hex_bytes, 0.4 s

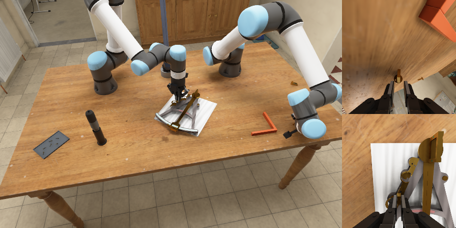R 14 787 886, -1 100 0, 87 1 -49, 7. L 614 813 700, 34 65 68, -55 -45 71, 20. Camera 1625, -2 72 69, 100 3 0

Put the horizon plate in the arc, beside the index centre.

8187FA82C7C180A801FFF8018007FF800800800C3B
